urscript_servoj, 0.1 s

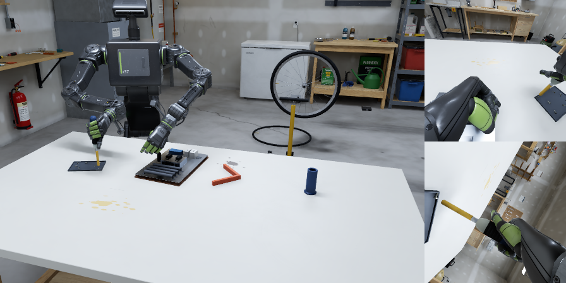R joints 59 14 -78 77 -16 -87 8, 642 -152 926, 40 -88 -26, 90 43 -7, 0, tips 65 97 77, 22 31 74, 5 28 63, -11 28 59, -27 38 70. L joints 75 30 -96 58 119 -31 14, 638 96 857, -17 -62 -77, -98 15 10, 0, tips 21 -44 80, 17 -47 124, 6 -44 74, -10 -40 66, -22 -38 60. Torso joints 422. Base. Camera 2140 318 1476, -93 5 -36, 5 100 0
servoj([1.0336, 0.2380, -1.3532, 1.3424, -0.2818, -1.5263, 0.1449]) # right
rq_move(255) # right
set_thumb([0.065, 0.097, 0.077]) # right
set_index([0.022, 0.031, 0.074]) # right
set_middle([0.005, 0.028, 0.063]) # right
set_ring([-0.011, 0.028, 0.059]) # right
set_little([-0.027, 0.038, 0.070]) # right
servoj([1.3048, 0.5263, -1.6678, 1.0157, 2.0698, -0.5376, 0.2365]) # left
rq_move(255) # left
set_thumb([0.021, -0.044, 0.080]) # left
set_index([0.017, -0.047, 0.124]) # left
set_middle([0.006, -0.044, 0.074]) # left
set_ring([-0.010, -0.040, 0.066]) # left
set_little([-0.022, -0.038, 0.060]) # left
set_torso([0.422])
set_base([0.000, 0.000, 0.0000])

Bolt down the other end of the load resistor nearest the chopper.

servoj([1.0327, 0.2429, -1.3499, 1.3519, -0.2784, -1.5246, 0.1443]) # right
rq_move(254) # right
set_thumb([0.064, 0.096, 0.080]) # right
set_index([0.021, 0.031, 0.070]) # right
set_middle([0.005, 0.031, 0.059]) # right
set_ring([-0.011, 0.030, 0.055]) # right
set_little([-0.027, 0.039, 0.068]) # right
set_thumb([0.022, -0.044, 0.080]) # left
set_middle([0.006, -0.043, 0.075]) # left
set_ring([-0.010, -0.040, 0.065]) # left
set_base([0.000, 0.000, -0.0003])
